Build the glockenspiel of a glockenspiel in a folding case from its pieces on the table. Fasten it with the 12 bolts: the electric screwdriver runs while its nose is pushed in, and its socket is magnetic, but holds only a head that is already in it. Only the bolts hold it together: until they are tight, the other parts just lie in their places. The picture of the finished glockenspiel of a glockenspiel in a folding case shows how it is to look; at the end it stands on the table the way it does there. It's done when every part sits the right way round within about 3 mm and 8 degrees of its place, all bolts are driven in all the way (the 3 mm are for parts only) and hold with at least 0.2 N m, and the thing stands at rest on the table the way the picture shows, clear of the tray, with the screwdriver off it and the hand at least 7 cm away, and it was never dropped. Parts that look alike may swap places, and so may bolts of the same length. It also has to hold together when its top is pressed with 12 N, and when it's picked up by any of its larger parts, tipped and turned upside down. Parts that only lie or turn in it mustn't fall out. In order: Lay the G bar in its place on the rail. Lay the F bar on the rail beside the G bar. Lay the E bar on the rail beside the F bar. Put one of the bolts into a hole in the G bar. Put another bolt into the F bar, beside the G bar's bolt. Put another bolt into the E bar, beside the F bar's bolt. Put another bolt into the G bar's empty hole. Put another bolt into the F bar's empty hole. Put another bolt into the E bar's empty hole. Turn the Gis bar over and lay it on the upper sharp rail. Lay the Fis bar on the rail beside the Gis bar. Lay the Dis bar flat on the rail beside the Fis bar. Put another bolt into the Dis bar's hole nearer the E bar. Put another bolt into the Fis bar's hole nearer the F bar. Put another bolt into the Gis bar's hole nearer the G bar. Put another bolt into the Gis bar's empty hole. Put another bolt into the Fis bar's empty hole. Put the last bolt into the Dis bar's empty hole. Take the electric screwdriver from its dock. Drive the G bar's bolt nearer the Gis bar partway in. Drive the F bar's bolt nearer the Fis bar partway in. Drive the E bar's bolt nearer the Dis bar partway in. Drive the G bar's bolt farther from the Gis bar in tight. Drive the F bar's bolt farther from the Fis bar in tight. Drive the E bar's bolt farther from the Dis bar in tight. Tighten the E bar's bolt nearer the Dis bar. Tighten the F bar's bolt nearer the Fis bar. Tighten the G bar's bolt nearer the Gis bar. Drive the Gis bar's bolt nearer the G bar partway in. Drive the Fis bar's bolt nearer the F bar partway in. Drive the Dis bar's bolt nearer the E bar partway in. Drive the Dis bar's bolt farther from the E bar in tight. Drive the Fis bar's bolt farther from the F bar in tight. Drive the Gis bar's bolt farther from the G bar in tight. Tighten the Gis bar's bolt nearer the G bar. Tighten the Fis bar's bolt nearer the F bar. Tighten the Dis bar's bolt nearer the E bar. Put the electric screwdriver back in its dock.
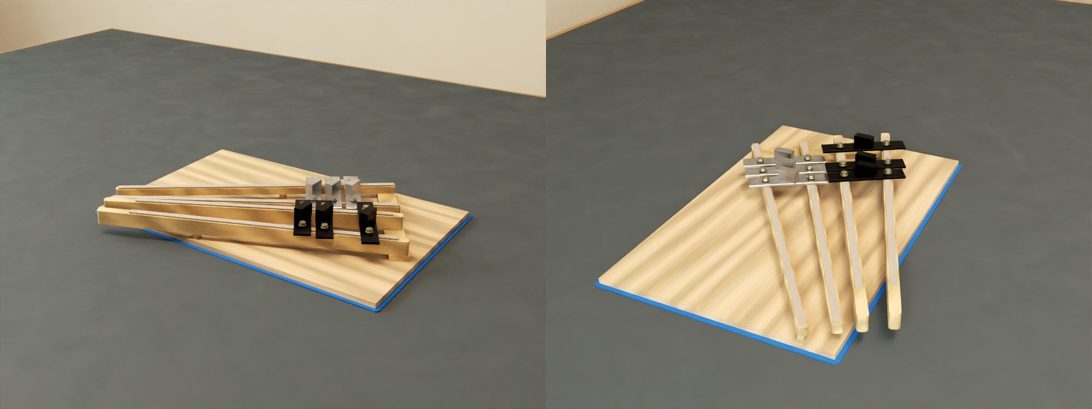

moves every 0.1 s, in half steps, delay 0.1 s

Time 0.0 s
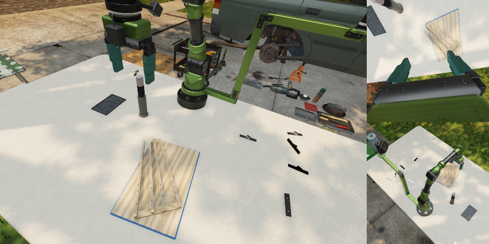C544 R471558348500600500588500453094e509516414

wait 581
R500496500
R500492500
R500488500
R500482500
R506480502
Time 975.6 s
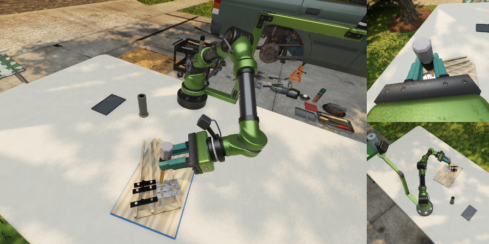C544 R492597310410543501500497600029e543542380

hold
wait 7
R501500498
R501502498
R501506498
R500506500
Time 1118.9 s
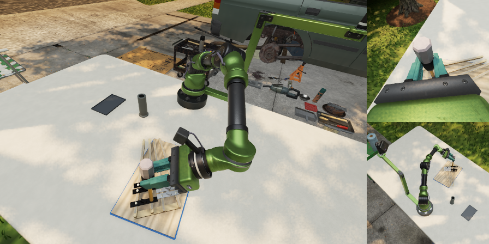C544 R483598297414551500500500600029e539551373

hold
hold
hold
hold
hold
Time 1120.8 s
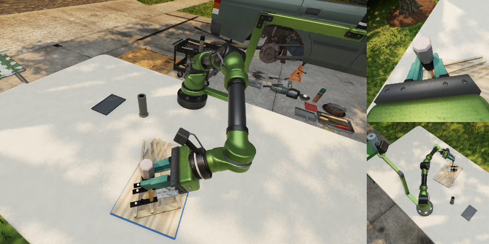C544 R483599297414550500500500600029e539551372

hold
hold
hold
hold
hold
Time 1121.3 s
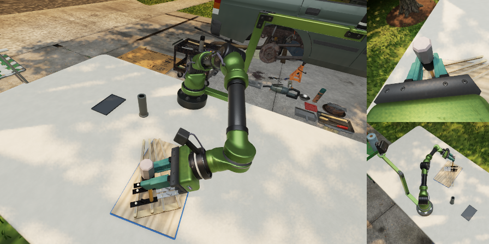C544 R483599297414550500500500600029e539551372

hold
hold
hold
hold
hold
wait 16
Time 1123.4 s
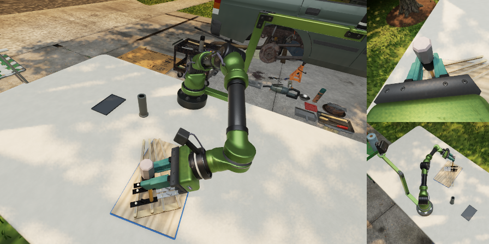C544 R483599297414550500500500600029e539551372

hold
hold
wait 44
R500504500
R500500500
R498490499
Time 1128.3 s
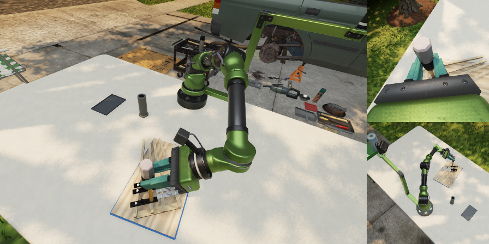C544 R483599297414550500500500600029e539551372

R497480500
R491468498
R483470492502500504500
R473480489501500508500
R467494484503500510500
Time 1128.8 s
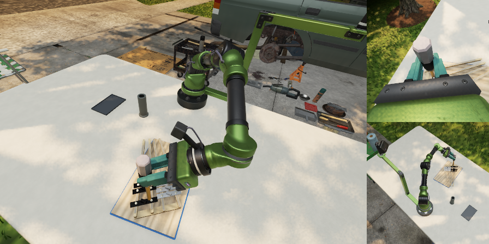C544 R481594296413550500500500600029e538551372

R468504485503500510500
R479512491
R492512497499500504500
R498510499
R500506500
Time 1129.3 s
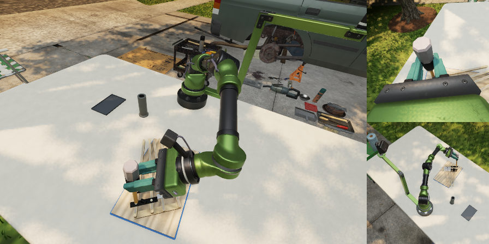C544 R474595294410544501500498600029e535556369

hold
R500500500
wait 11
R500500500
R502502501
R502504501
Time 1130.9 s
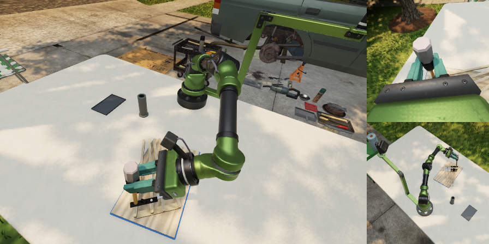C544 R474596294410544501500499600029e535557369

R500506500
R500508500
R500508500
R502510501
R502514501
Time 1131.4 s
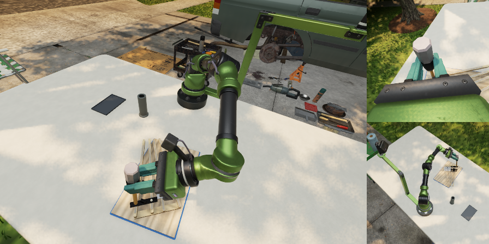C544 R474597294410543501500498600029e535557369

R500514500
hold
hold
hold
hold
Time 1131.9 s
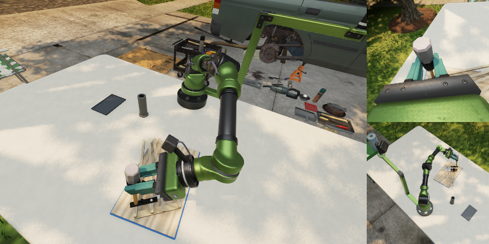C544 R475598294410543501500498600029e536558369

hold
hold
hold
hold
hold
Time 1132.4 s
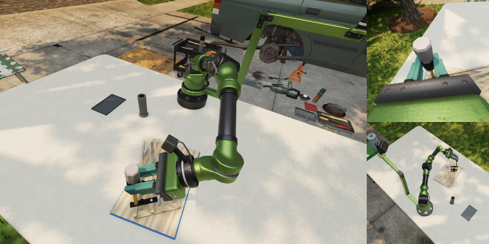C544 R474598294410543501500498600029e536558369

hold
hold
hold
hold
R497510500498500496500
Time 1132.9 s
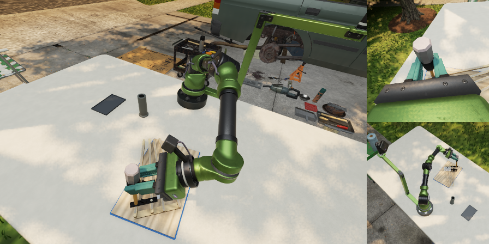C544 R474598294410543501500498600029e536558369

R493514502498500493500
R490516503497500490500
R492516501499500492500
R492516501499500492500
R493518502498500493500
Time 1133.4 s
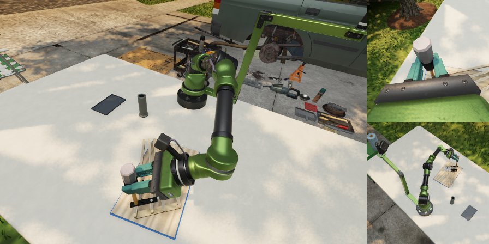C544 R473599294412548501500499600029e534556369

R492518504498500493500
hold
R497518500
R500518500
hold
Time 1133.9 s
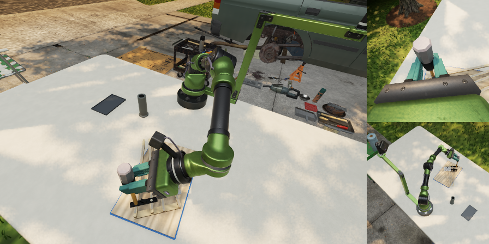C544 R471599294414551500500499600029e532554370

hold
hold
R499518502
hold
hold
